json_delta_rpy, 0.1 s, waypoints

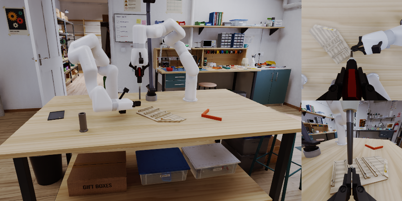R 373 -164 855, -34 93 -10, 94 34 0, 2. L 363 -143 1056, 1 0 -100, 0 -100 0, 28. Camera 1562 -283 1245, -94 17 -30, 17 98 0

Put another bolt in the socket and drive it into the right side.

{"right": {"position": {"x": 0.1, "y": -0.5, "z": -0.1}, "grip": 0.00}, "left": {"position": {"x": 3.4, "y": -0.9, "z": -4.3}, "rotation": {"roll": 0.2, "pitch": -0.1, "yaw": 0.3}, "grip": 0.00}}
